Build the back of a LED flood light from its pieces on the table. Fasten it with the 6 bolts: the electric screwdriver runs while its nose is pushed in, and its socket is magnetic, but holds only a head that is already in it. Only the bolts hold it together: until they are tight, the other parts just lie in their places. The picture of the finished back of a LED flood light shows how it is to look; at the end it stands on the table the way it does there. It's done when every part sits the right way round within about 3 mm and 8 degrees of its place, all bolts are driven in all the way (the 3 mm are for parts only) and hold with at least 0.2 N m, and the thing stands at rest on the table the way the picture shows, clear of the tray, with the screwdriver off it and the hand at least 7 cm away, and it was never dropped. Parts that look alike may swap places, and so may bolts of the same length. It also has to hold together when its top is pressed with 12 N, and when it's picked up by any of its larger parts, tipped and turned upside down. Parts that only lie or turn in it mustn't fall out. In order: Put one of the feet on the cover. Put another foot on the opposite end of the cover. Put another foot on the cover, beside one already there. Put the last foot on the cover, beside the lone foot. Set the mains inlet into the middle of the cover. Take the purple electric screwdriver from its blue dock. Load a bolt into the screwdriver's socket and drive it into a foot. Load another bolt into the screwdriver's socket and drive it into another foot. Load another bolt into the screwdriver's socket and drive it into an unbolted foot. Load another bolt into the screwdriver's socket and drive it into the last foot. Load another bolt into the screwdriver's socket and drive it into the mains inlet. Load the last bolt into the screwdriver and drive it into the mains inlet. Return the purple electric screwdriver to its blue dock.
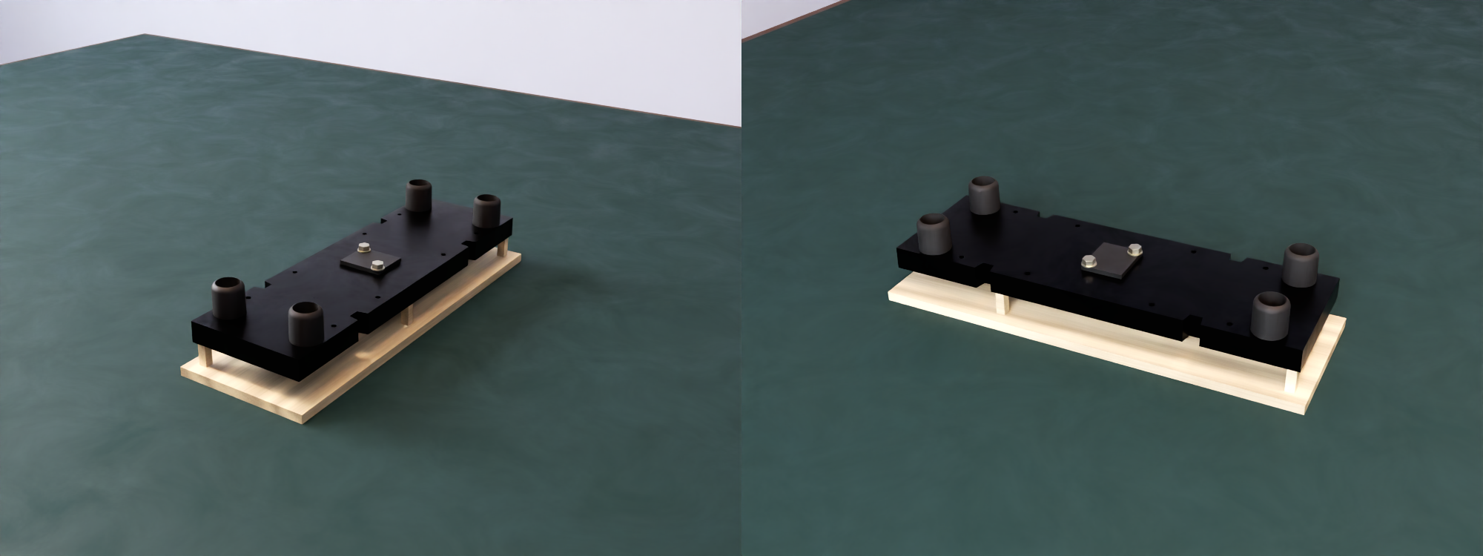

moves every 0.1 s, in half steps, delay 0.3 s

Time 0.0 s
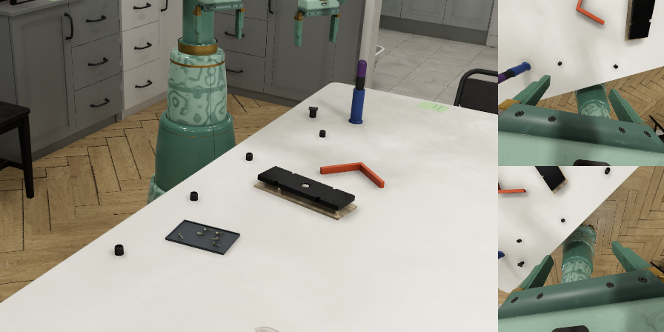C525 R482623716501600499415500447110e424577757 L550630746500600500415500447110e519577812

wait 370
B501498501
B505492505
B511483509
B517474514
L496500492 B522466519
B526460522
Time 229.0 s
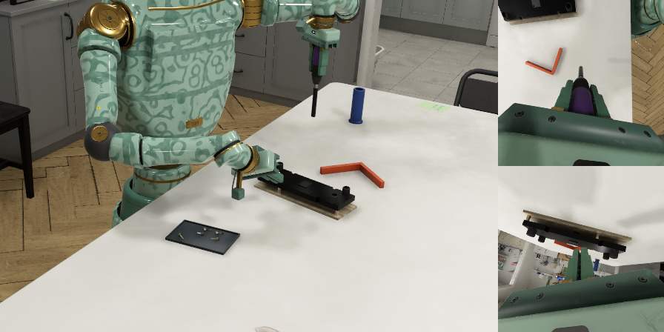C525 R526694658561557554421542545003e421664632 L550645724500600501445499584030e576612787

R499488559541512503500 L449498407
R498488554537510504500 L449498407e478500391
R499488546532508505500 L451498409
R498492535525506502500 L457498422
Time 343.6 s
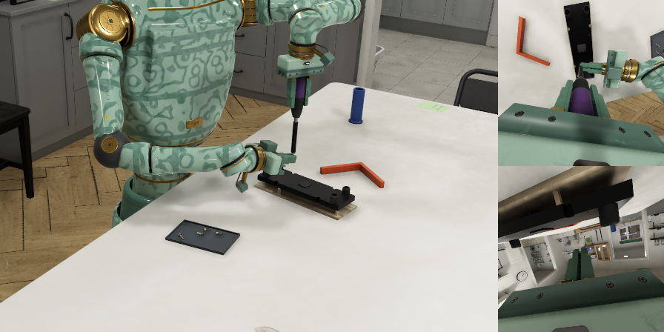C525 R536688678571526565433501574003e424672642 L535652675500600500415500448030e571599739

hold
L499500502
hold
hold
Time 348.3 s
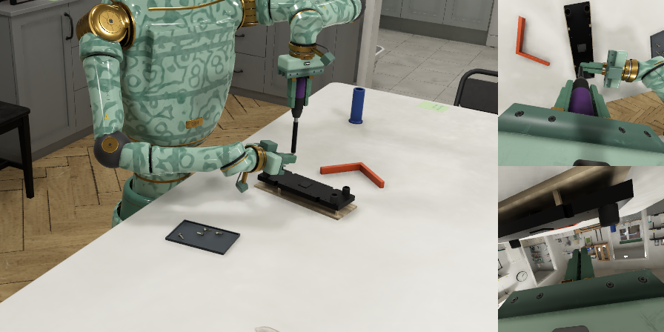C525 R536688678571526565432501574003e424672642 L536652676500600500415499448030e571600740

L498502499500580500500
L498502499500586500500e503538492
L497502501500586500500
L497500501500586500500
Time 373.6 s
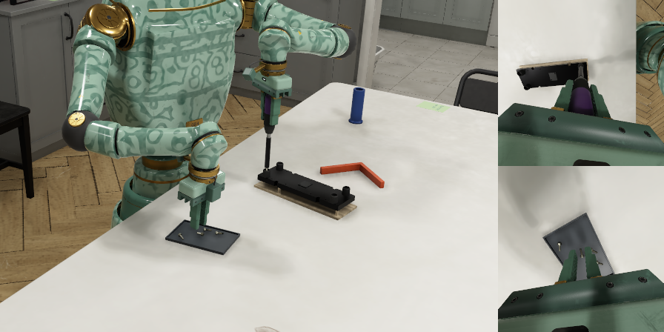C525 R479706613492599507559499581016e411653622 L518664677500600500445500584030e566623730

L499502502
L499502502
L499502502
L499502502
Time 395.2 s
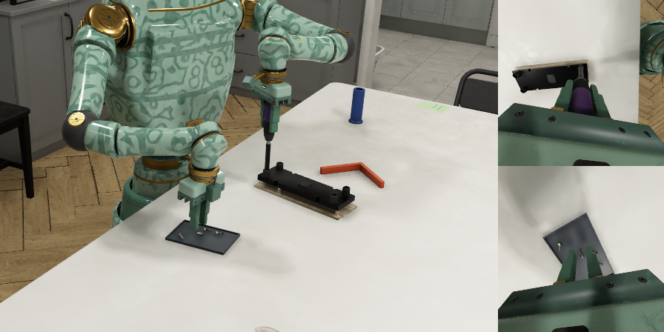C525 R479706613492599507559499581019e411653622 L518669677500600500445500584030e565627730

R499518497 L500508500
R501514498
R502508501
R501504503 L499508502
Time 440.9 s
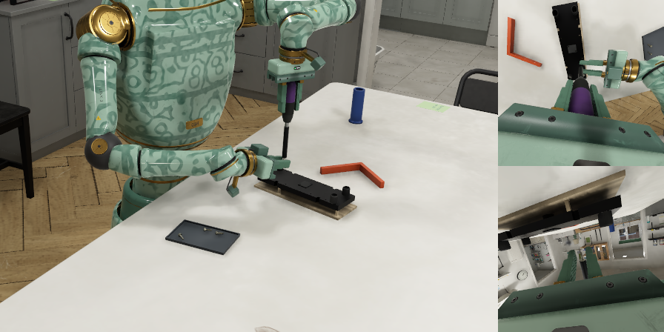C525 R530688672571526565432501573020e419674642 L529653669500600500414500448030e567598732

R478492478494500500500 L511474498
R471494467484496499500 L529472489
R476498460468492495503 L553482480
R483506456452488492500 L577496471
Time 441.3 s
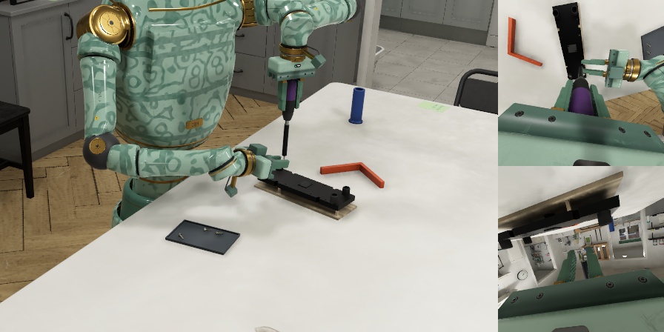C525 R528688670571526565432501573020e418673641 L530651669499600500414500448030e567598732

R490508456444484491497 L594508465
R492510455439480492500 L601510463
R492510455437476491500 L601512463
R490510454437472491500 L599514464
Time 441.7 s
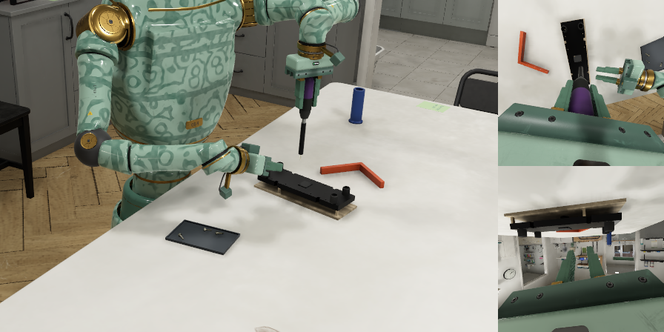C525 R524688663569537562429519568023e414669636 L540648665499600501414500448030e567597733

R487510451437468493500 L584520471
R482510447435464493500 L560528480
R480510447437458493503 L534534488
R477510450438454496500 L510536495499500497500
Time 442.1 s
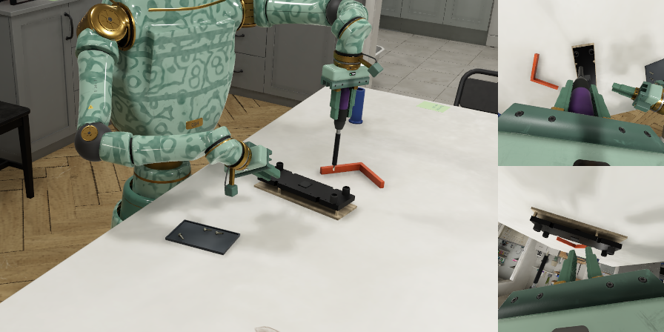C525 R522691653563558552422548540018e416663630 L561651657499600501414499448030e566602729

R473508449440452496495 L501532498
R471506448444450498500e502484488 L499526502
R471508450448446499500 L499518502
R469508454450444498500 L497512501
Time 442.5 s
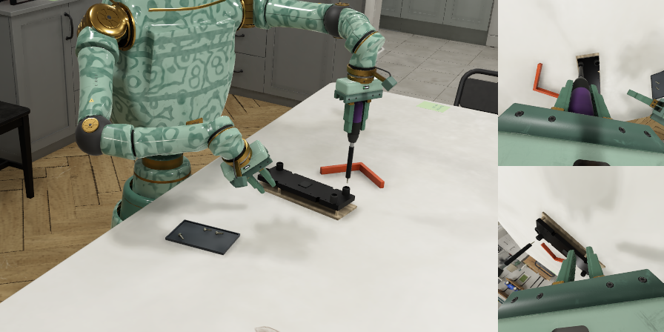C525 R517694640552578535421560484021e418657625 L569659654500600500414500448030e565607727

R465508454454444499500 L497506501
R462506457456442500500
R462504457460440499500
R460506461464440500500
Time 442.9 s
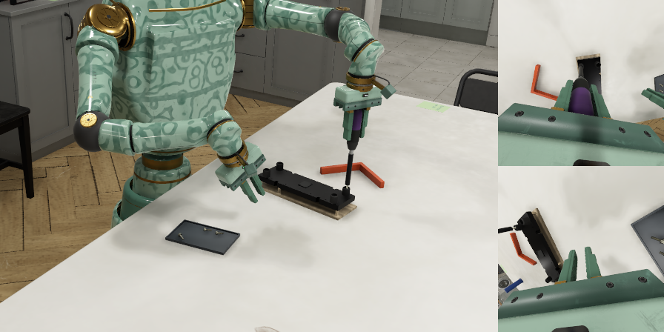C525 R511696629542588523439546436016e417653623 L570663654500600500414500448030e565610727

R458506462466440501500
R457504466466438499500
R458506469471440499500
R461508472475442498500
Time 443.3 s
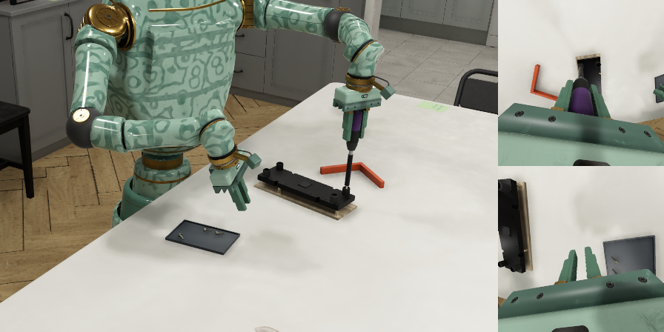C525 R503697619535593514474523406016e414651621 L569664654500600500414500448030e565611727

R468514476482452498500
R478524484488468498500
R487530494494484500500
R496526499
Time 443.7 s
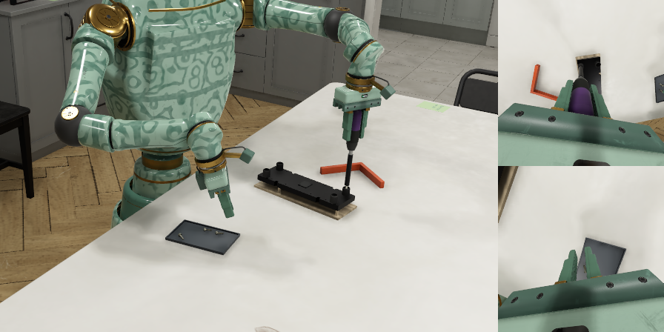C525 R496699612532594509516504401016e408649620 L569664654500600500414500448030e565611727

R499516502
hold
hold
hold
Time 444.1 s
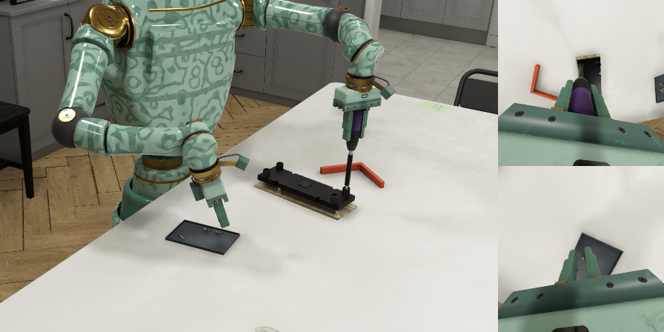C525 R494704611531595509527500404016e406651621 L569664654500600500414500448030e565611727

hold
hold
hold
hold
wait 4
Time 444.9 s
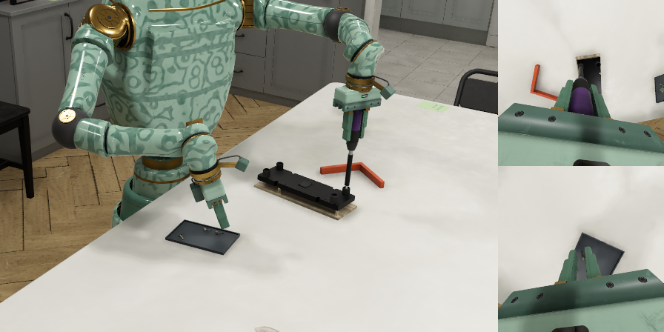C525 R494705611531595509526500404016e406652622 L569664654500600500414500448030e565611727

hold
hold
hold
hold
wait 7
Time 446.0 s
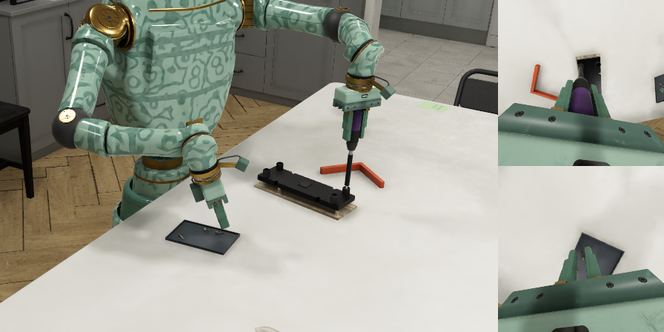C525 R494705611531595509526500404016e406652622 L569664654500600500414500448030e565611727

hold
hold
hold
hold
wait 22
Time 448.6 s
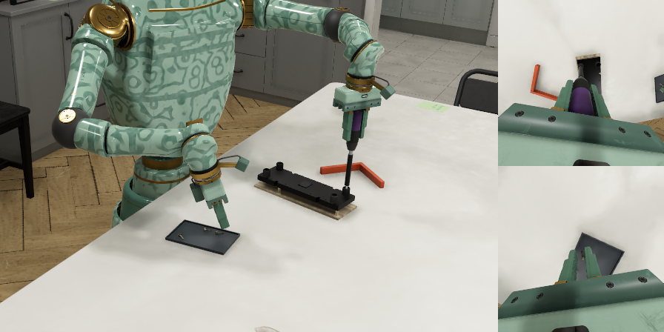C525 R494705611531595509526500404016e406652622 L569664654500600500414500448030e565611727

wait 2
L499500502
L499502502
L500504500
L498502499
L497502501
hold
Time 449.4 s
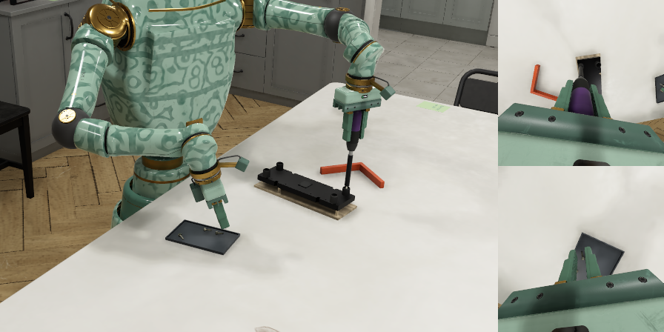C525 R494705611531595509526500404016e406652622 L569664654500600500414500448030e565611727

L499502502
L499504502
L500498500500500500500
hold
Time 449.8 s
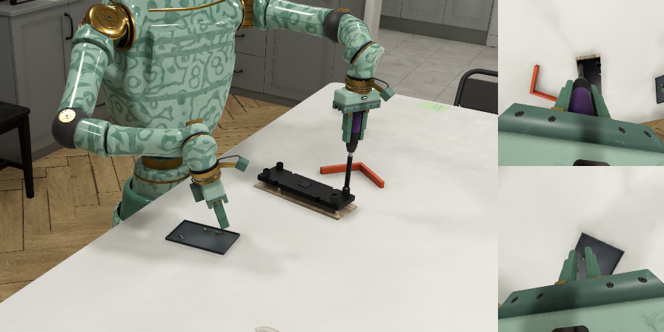C525 R494705611531595509526500404016e406652622 L569665654500600500414500448030e565611727

L499498502
hold
hold
hold
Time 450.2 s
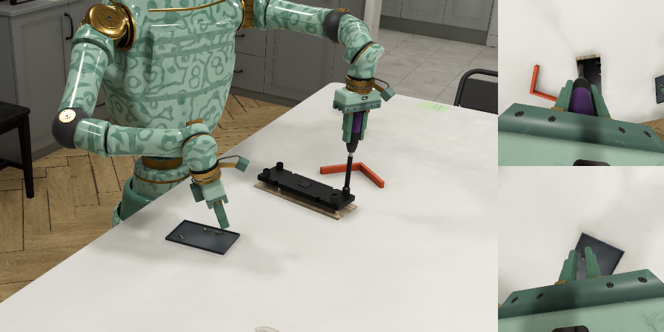C525 R494705611531595509526500404016e406652622 L569665654500600500414500448030e565611727

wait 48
L499498504
hold
L498500506
hold
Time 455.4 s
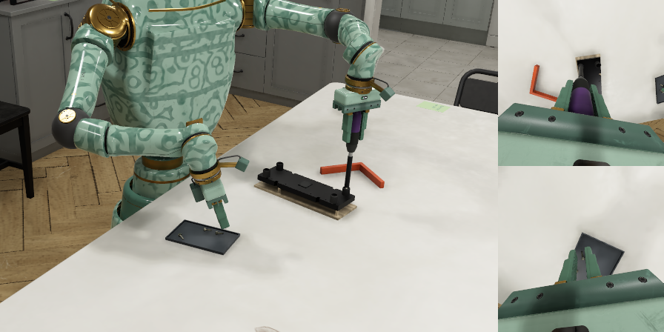C525 R494705611531595509526500404016e406652622 L569665654500600500414500448030e565611727

hold
L500498500
L499498497
L499498497
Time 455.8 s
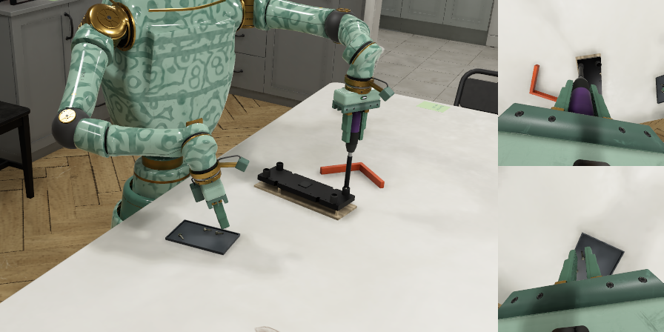C525 R494705611531595509526500404016e406652622 L569665655500600500414500448030e566611728

L498500499
L500502500
L499502502
L499502502
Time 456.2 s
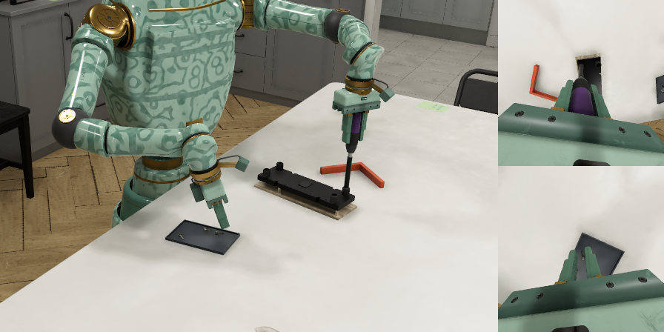C525 R494705611531595509526500404016e406652622 L569665654500600500414500448030e565612727

L499504502
L500506500
L498504499
L497504501
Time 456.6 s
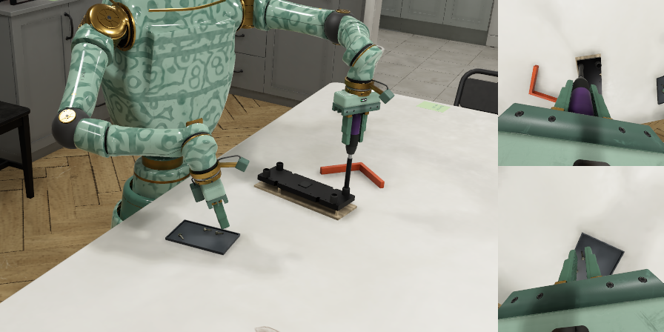C525 R494705611531595509526500404016e406652622 L569666654500600500414500448030e565612727

L499498502
hold
hold
hold
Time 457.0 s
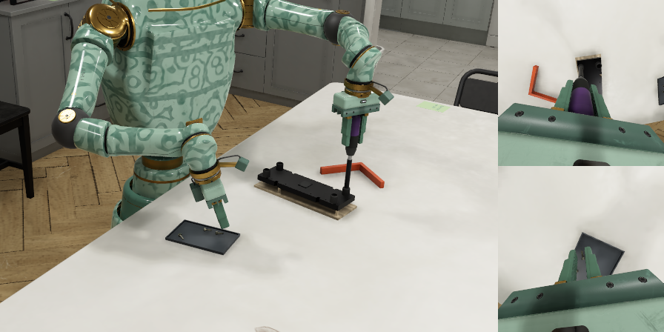C525 R494705611531595509526500404016e406652622 L569667654500600500414500448030e565613727

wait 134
L497500501
L497504501
L499508502
L500510500
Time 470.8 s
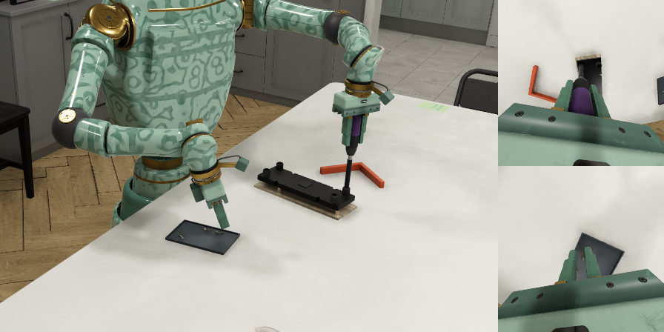C525 R494705611531595509526500404016e406652622 L569667654500600500414500448030e565613727

hold
hold
L499508502
hold
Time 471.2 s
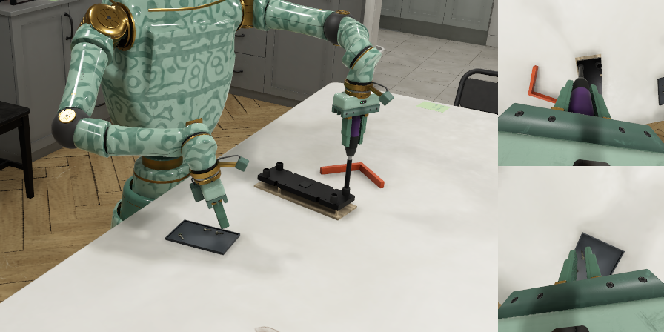C525 R494705611531595509526500404016e406652622 L569668654500600500414500448030e565613727

L499510502
hold
hold
L500508500
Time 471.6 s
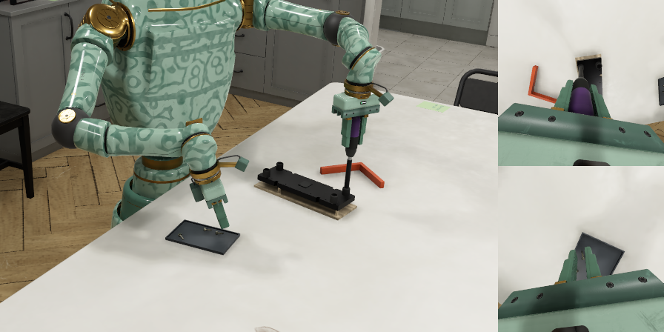C525 R494705611531595509527500404016e406652622 L569668654500600500414500448030e565613727

hold
L500510500
hold
hold
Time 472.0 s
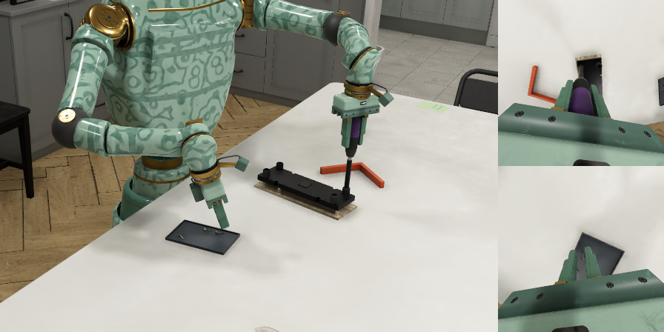C525 R494705611531595509527500404016e406652622 L569668654500600500414500448030e565613727

hold
L499510502
hold
hold
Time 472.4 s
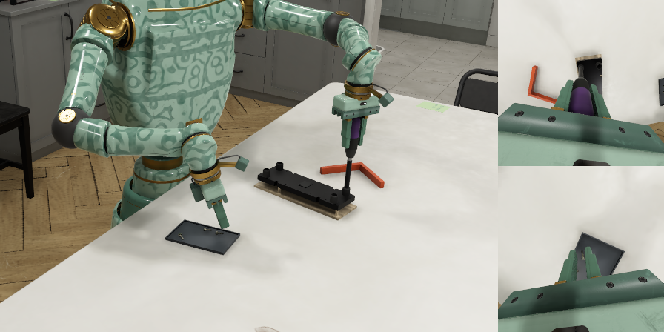C525 R494705611531595509526500404016e406652622 L569668654500600500414500448030e565614727

hold
hold
hold
R500500500500500500503 Le498518499
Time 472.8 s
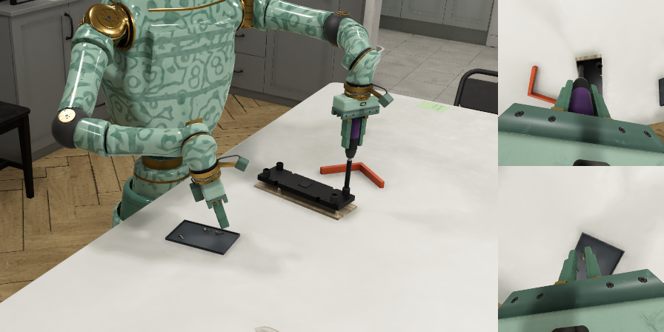C525 R494705611531595509526500404016e406652622 L569669654500600500414500448030e565614727

R500502500500500500503
R500506500500500500492 L500510500
R499512502 L500510500
R499514502500498500497
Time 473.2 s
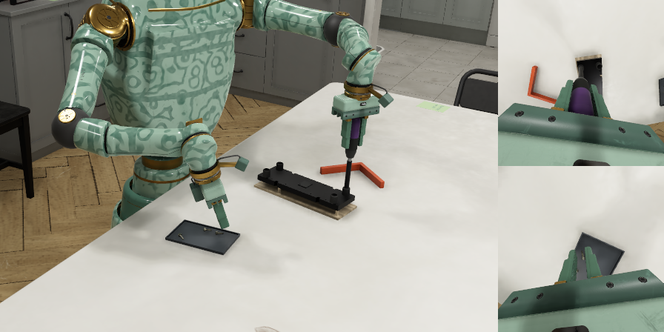C525 R494705611531595509526500404019e406651622 L569669654500600500414500448030e565615727

R497512501
R497510501 L499510502
R498508499
hold
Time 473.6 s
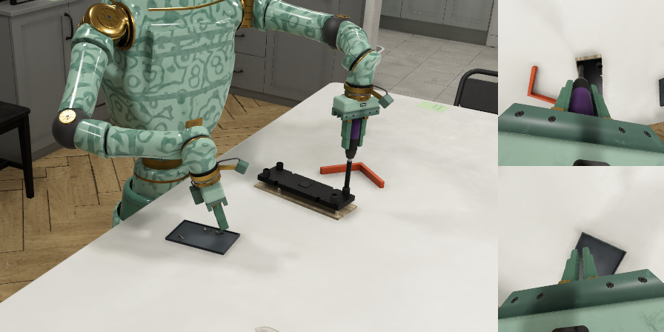C525 R494707611531595509527500404008e406652622 L569669654500600500414500448030e565616727

R502502501
R502504501
R500504500 L500510500
R500504500
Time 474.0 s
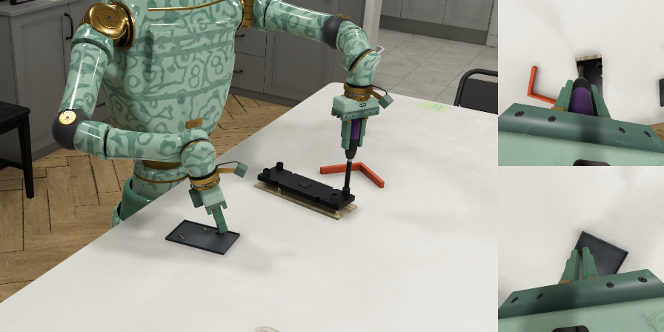C525 R493708611531595509527500404008e406653623 L569669654500600500414500448030e565616727

R500504500
R500504500 L499510502
R501504498
hold
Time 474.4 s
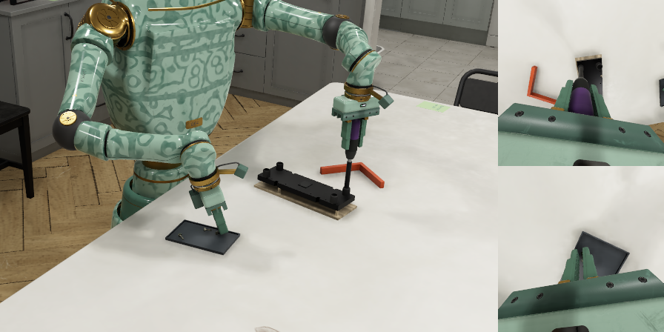C525 R493709611531595509527500404008e406653623 L569669654500600500414500448031e565616727

R500502500
hold
hold
R500500500500500500491
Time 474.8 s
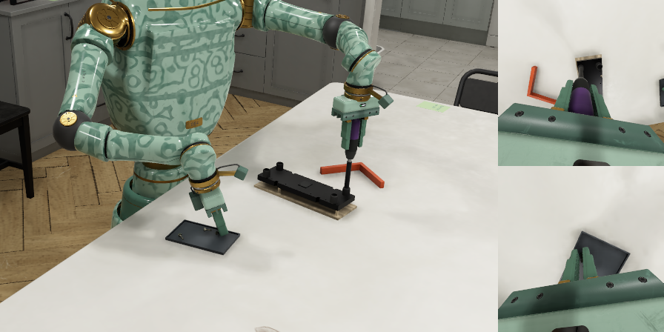C525 R493710611531595509527500404008e406654623 L569669654500600500414500448031e565616727

hold
hold
hold
hold
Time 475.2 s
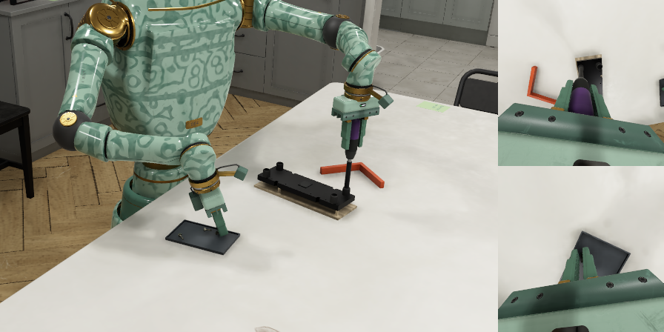C525 R493710611531595509527500404003e406654623 L569669654500600500414500448031e565616727

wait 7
R498500495
R498498489
R496498486
R498498489500500500514
R498500493500500500507
hold
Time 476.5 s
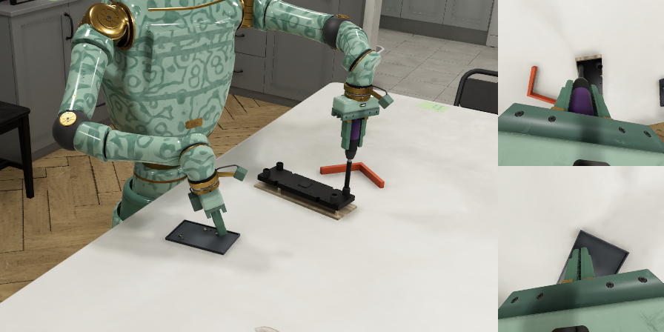C525 R493710610531595509527500404003e406654623 L569669654500600500414500448031e565616727

hold
R500500500498500506500
R500504500495500515500
R500504500494500525500
